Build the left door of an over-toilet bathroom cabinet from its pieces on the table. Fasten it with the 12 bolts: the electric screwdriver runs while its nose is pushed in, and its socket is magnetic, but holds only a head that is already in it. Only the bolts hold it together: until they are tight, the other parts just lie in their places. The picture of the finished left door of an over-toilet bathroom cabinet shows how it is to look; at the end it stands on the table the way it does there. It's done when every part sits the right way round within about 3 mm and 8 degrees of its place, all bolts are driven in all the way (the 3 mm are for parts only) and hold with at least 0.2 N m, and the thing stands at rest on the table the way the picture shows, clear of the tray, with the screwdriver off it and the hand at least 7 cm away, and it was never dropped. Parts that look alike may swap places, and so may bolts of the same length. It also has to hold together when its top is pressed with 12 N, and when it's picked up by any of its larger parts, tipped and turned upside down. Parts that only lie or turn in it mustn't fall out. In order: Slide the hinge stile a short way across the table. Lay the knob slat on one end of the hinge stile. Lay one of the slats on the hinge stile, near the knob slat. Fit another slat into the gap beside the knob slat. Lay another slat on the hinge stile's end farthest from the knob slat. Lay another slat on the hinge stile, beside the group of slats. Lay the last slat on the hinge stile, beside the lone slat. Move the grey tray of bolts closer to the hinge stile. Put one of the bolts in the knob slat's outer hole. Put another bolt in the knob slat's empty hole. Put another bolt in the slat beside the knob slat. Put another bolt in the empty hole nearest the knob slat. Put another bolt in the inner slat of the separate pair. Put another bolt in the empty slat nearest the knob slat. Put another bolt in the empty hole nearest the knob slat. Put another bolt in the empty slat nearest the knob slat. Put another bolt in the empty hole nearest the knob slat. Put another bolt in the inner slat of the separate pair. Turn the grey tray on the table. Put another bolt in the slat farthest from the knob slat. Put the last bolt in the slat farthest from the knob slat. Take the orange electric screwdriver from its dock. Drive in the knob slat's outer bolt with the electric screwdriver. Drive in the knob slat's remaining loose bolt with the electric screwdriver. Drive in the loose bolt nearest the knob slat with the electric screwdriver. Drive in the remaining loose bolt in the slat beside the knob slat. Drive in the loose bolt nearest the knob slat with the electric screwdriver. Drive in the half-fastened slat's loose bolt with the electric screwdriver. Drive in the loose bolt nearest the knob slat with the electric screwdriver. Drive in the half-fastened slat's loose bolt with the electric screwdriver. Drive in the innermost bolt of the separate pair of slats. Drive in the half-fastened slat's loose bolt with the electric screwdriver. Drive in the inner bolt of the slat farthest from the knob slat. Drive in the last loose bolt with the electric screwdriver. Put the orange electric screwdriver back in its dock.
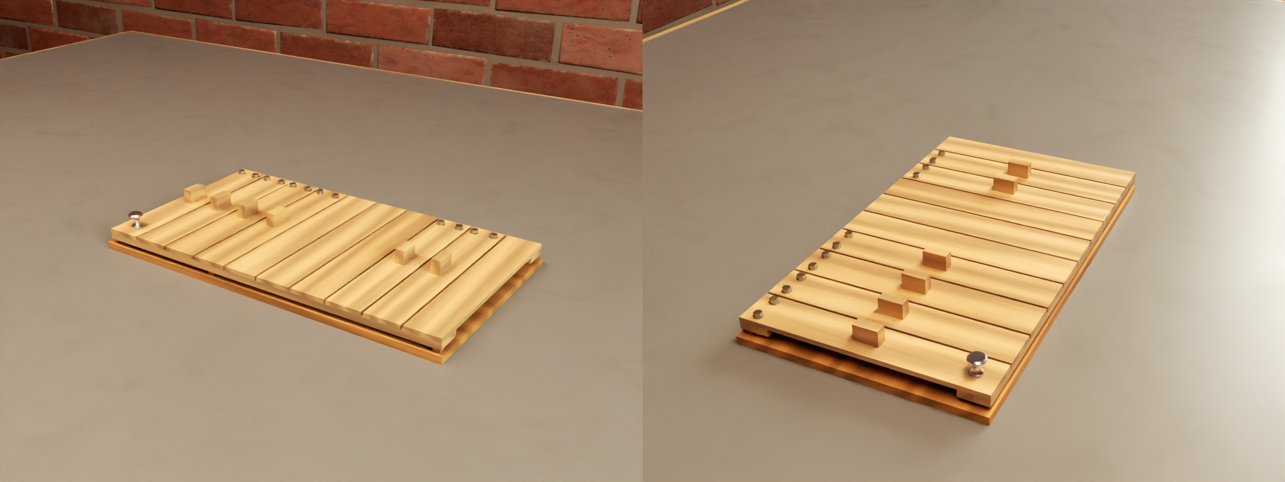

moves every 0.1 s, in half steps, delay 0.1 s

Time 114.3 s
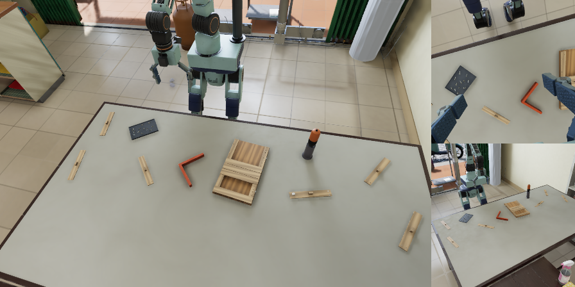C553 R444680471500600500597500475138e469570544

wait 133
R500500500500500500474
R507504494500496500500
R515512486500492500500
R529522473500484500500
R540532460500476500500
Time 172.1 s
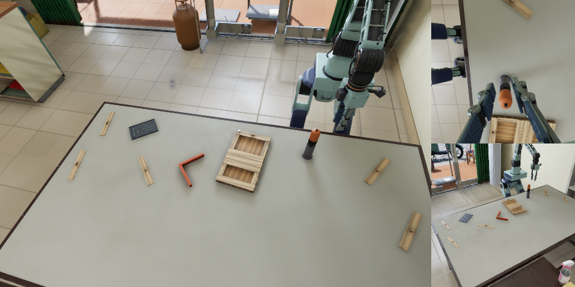C553 R613696417500600501497501400034e632589495

R588530463500536500500
R586546466500536500500
R583560468498536499500
R575570470498536499500
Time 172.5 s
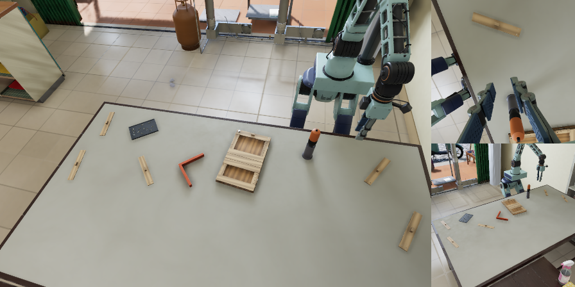C553 R633704409500600501470501404034e634591488

R569574472498536499500
R569574470498536499500e515530439
R573574469500536500500
R573574469500534500500
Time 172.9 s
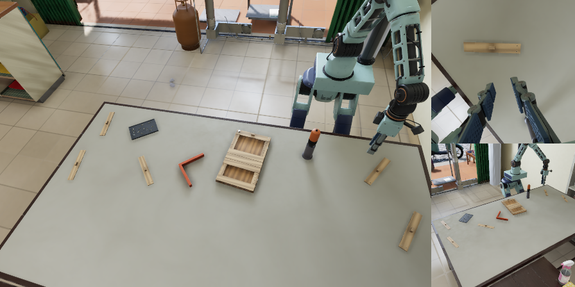C553 R648720402500600501445501416034e638597475

R565572471498530499500
R552564476498526499500
R538554485498520500500
R525542492498512500500
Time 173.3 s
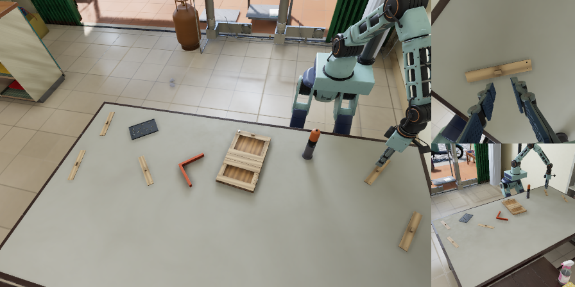C553 R661735396500600501429501430034e645606462

R512530497498506499500
R504518499
R500510502
hold
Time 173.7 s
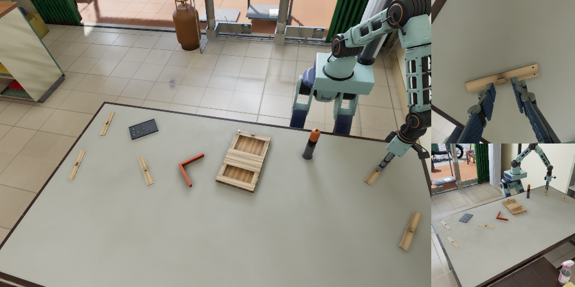C553 R664741395501600500426501433034e648610458

R500500500
hold
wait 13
R500506500
R500514502
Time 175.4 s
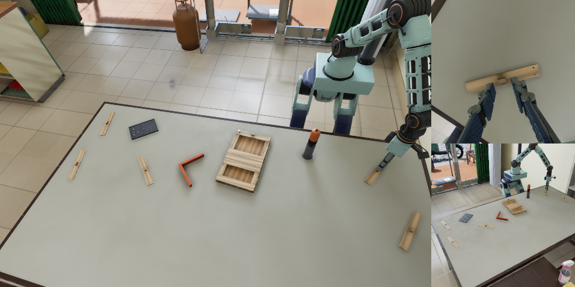C553 R664741395501600500426501433034e648610458

R503524503
R503530503
R503532503
R500530502500502500500
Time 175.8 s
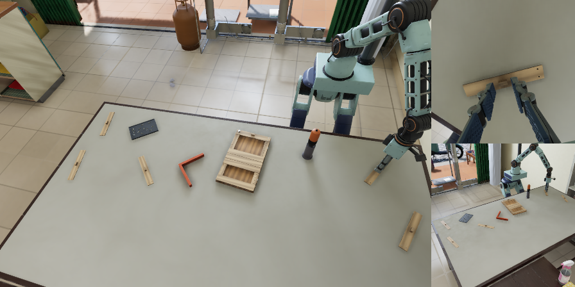C553 R664747396501600500426501433034e649612455

R500522500
R500512498
R500504500
hold
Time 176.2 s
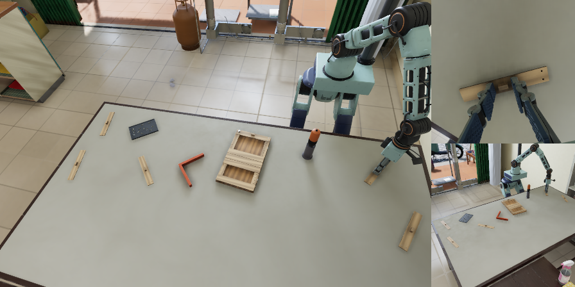C553 R664751396501600500425501434034e650614453

hold
R500500500500500500476
hold
hold
hold
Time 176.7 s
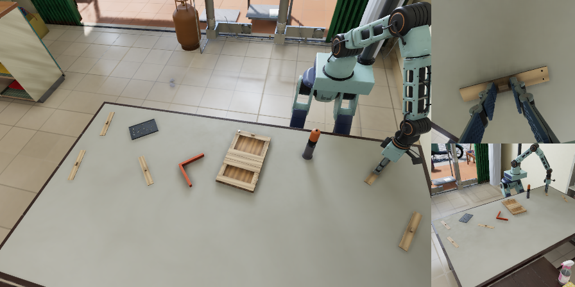C553 R664751396501600500425501434023e650614453

hold
hold
hold
R500500500500500500504
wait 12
R500496500
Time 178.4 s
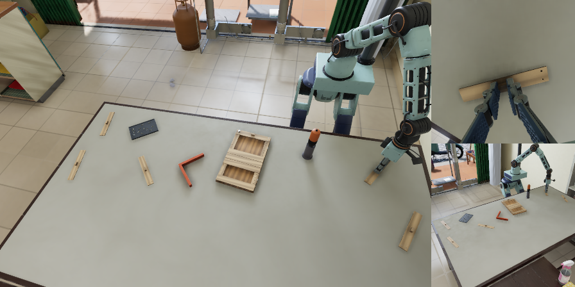C553 R664751396501600500425501434017e650614453

R500488500
R498474500e491486512
R499460502
R489450498500496500500
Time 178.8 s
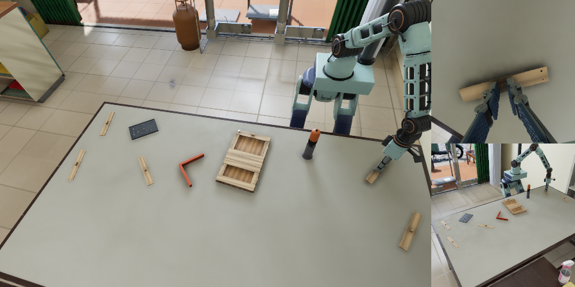C553 R664747396501600500425501434017e649613454

R478448495500490500500
R454458488500484500500
R430476481502476500500
R412490475502470500500
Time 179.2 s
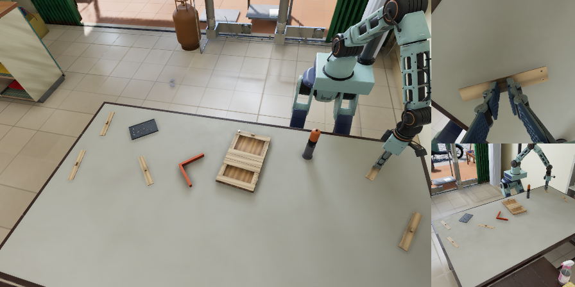C553 R655737394501600500434500425017e642608459

R399500472500464500500
R396500469498464500500e434516489
R391500466498462500500
R394502469500462500500
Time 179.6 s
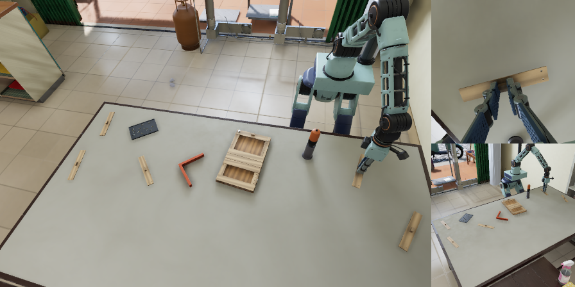C553 R635737389501600500454500411017e632610458

R400504476500462500500
R400502476499462502500
R394500469499462502500
R392498470500464500500
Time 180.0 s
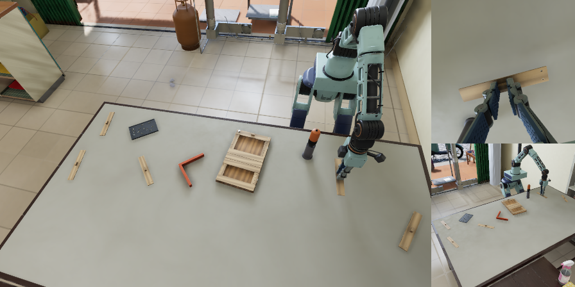C553 R612737383500600500482500402017e619615455

R396496477500464500500
R396494487498462500500e439530504
R399496499498462500500
R398500513500462502500
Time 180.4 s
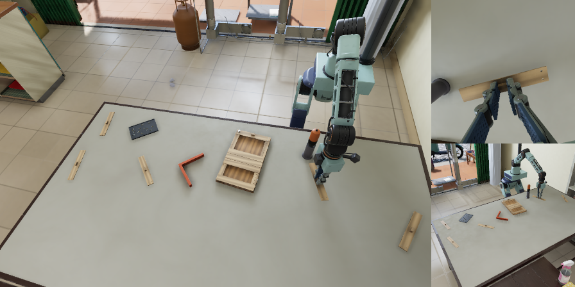C553 R586736379501600500513500401017e603624455

R400502527500462502500
R403502541498462500500
R410500554498462500500
R421500566500462500500e452494550
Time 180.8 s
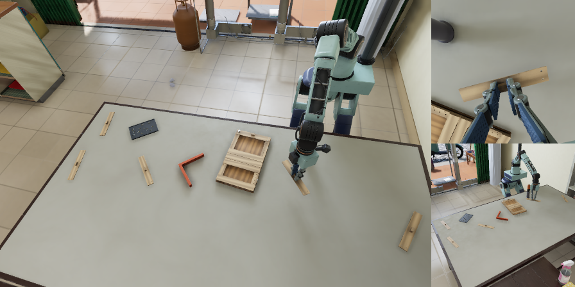C553 R567736387500600500538500407017e594626459

R425500577502462501500
R425498585502462500500
R430496588500462500500
R433498590500462500500
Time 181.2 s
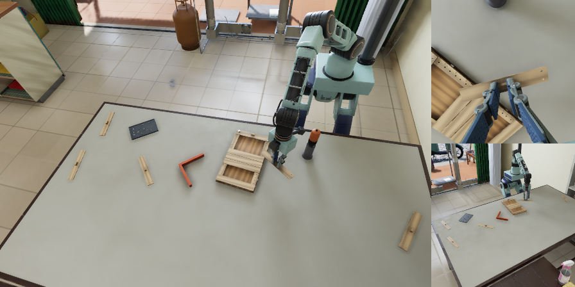C553 R551736404500600500563500423017e585624471

R438496586502462500500
R438496586502464500500
R436498587502464500500e467498563
R439502580500466500500
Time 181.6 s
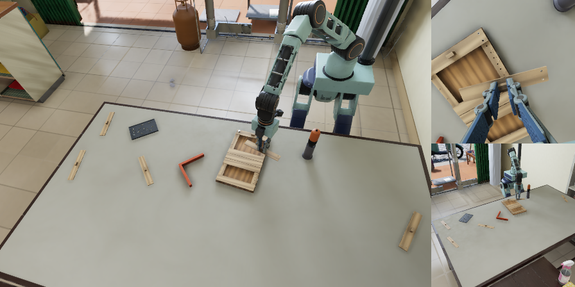C553 R536735424500600500582500443017e578621485

R446508570500470500500
R462518550500478500500
R476528530502486501500
R487534515502492501500
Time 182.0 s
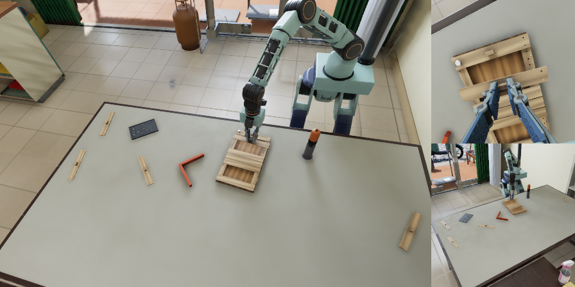C553 R526738438500600500592500461017e572622496

R497532505
R500524500
R502516500
R500510502
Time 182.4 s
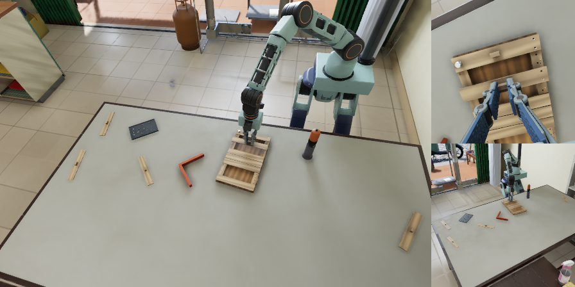C553 R525744439499600501593501463017e570625495

hold
hold
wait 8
R500500498
R501500496
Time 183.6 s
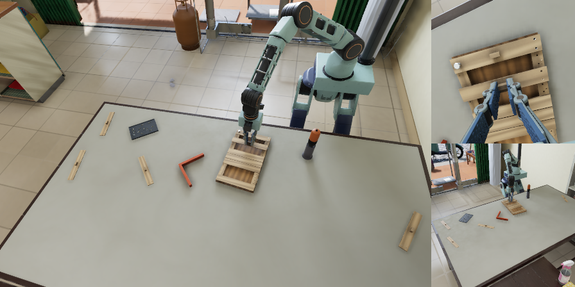C553 R525745439499600501593501463017e570626495

hold
R500502500
R498506500
R500510500
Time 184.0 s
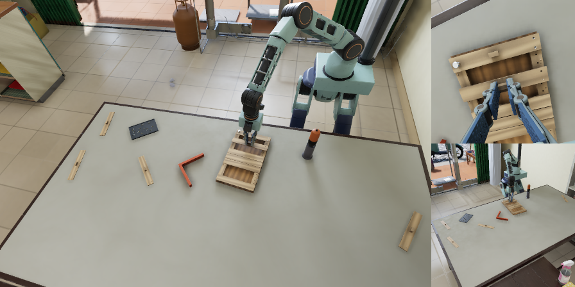C553 R525745438499600501593501463017e570626494

R500512498
R500512498498500500500
R500508498
hold
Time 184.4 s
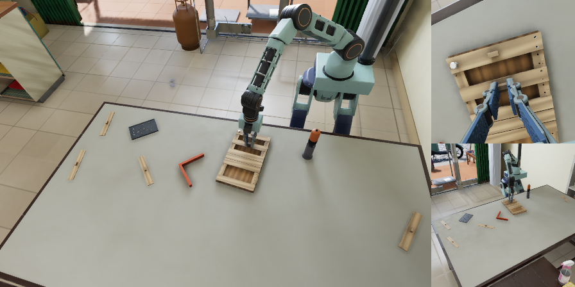C553 R525747438499600500593501463017e569627494

hold
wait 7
R500506500500500500515
R500506500500500500513
hold
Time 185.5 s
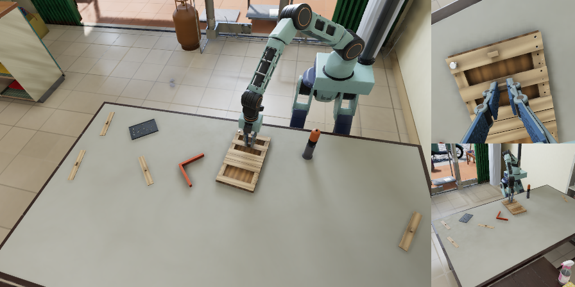C553 R525748438499600500593501463022e569627494

hold
hold
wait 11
R501500498
R501494498
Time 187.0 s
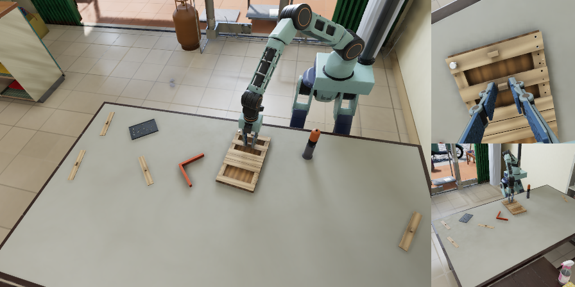C553 R525748438499600500593501463030e569627494

R501480498
R501466498
R506460490500504500500
R515460478502510500504
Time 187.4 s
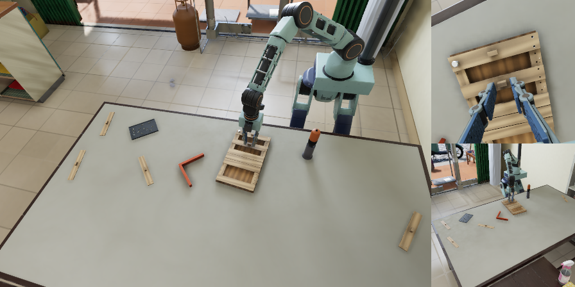C553 R526743437499600500593501463030e571624494

R532466460503516497500
R551476445503522497500
R562486430504526499500e523498456
R570494420503530497500
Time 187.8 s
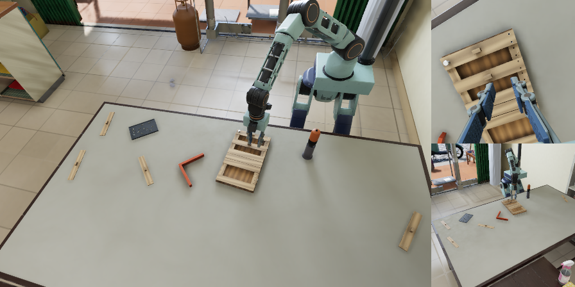C553 R534736428501600502587500450034e576622487

R568500414503532497500
R562500414503532497500
R566500411503532497500
R567502417503532495500
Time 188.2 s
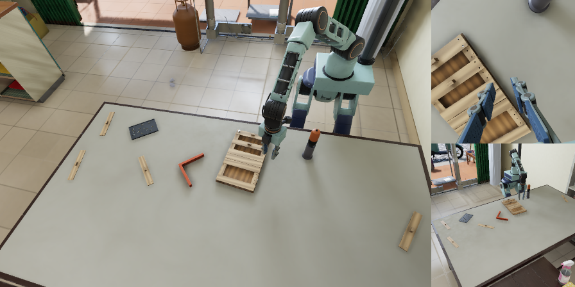C553 R547735411503600504574500433034e580624476

R571498418503534495500
R570496422501534498500
R579496426501532498500
R587498434501532496500
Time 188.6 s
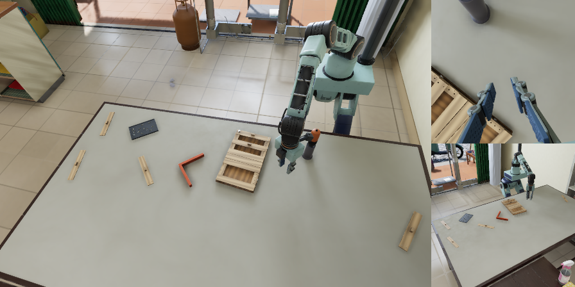C553 R562735393507600506555501417034e587630463

R590498444501532496500e531510466
R592498446501532496500
R592498446501532496500
R595500449501532494500
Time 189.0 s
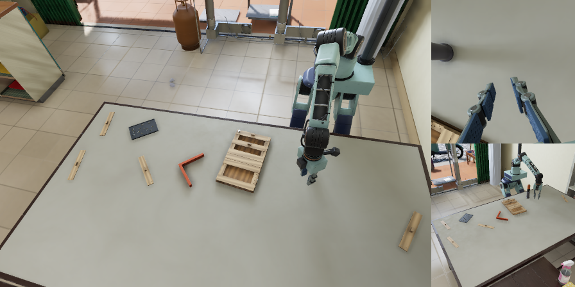C553 R582734379512599505533501406034e595632454

R593502452499532494500
R592502452499532496500
R593502450499532496500
R594500447499532494500
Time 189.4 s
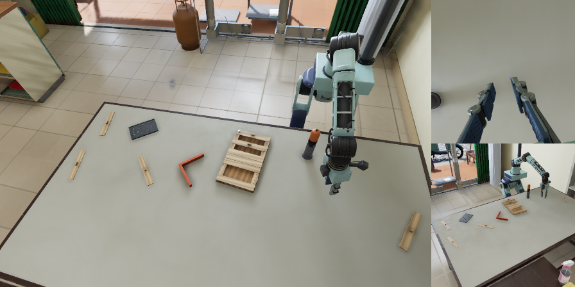C553 R603734367516599502508501400034e605634447

R594498447499532494500
R596500447499532494500e541518474
R597502449499534494500
R592504452497534497500
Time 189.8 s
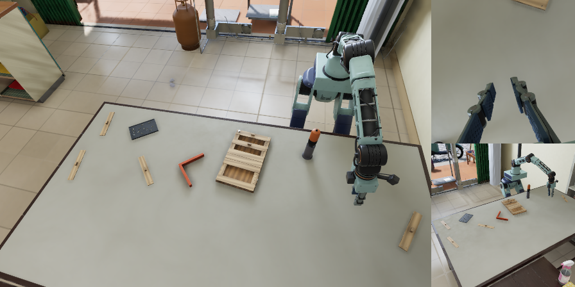C553 R624734355520598497484501401034e615638441

R592504454497532497500
R594504454497532495500
R592502454497532495500
R594498454497532495500
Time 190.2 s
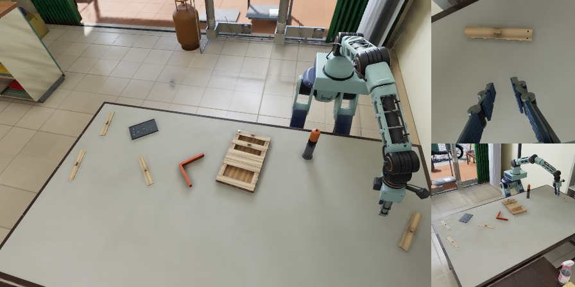C553 R644735345522597491459501409034e627642436

R586502455497530497500
R579514459497526497500
R562522467497520497500
R540522476496514499500
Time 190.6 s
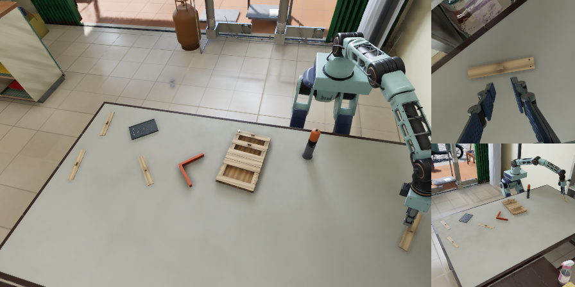C553 R664736335522596485440501420034e639650432

R521518485
R508512492498502500500
R501508498
hold
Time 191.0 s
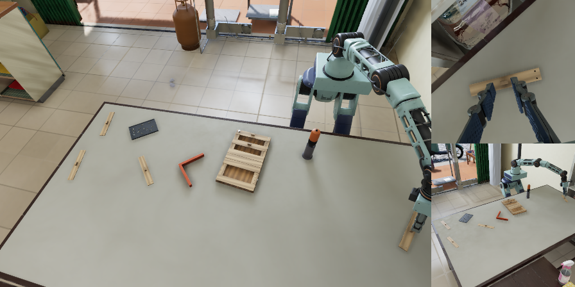C553 R669740331521596482435500424034e644656430

hold
hold
hold
hold
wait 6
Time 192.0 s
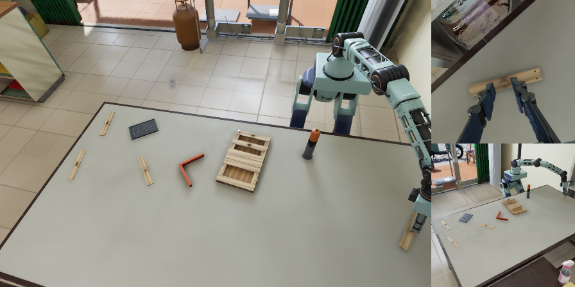C553 R669740331521596482435500424034e644656430

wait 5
R500502500
R504508499
R505516497
R507524496500502500500
R507532494
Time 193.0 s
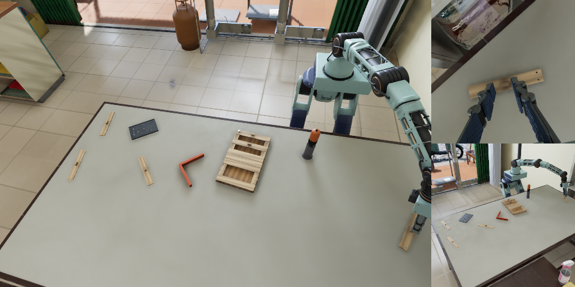C553 R670744331521596482434500424034e645659430

R505532495
R501528496
R501518498
R501512498
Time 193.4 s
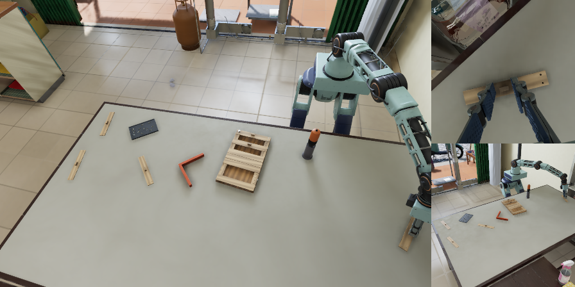C553 R671750330521596482434500425034e646664429

hold
R500502500
R500500500500500498476
hold
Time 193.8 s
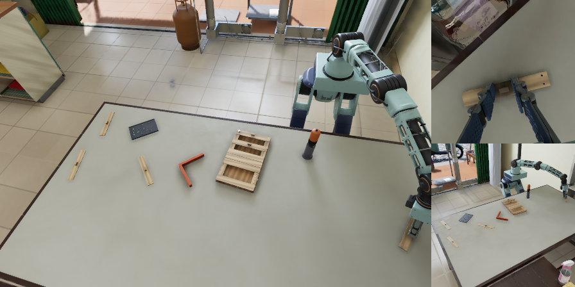C553 R671750330521596482434500425034e646665429

R500500500500500500500
hold
R500500500
hold
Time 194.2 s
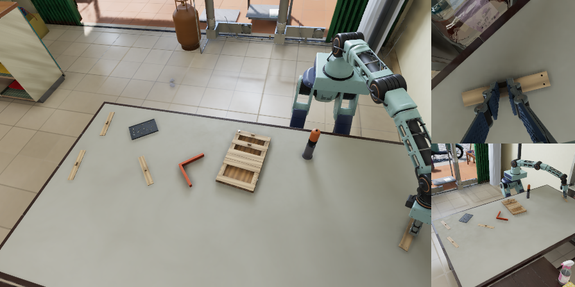C553 R671750330522596482434501425017e645665429

hold
R500500500500500500504
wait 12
R500496500
R498490500
R498478500
